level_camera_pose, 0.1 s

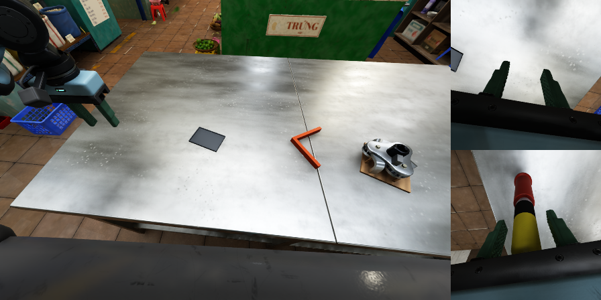R 820 288 89, 18 98 1, -5 0 100, 62. L -316 286 293, 0 100 1, -100 0 4, 49. Base. Camera 457, 0 82 58, 100 0 0
R705572272518598501495500600062 L421572323500600501400500504049 B500500500

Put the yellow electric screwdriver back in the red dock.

R700570272518598501495500600062
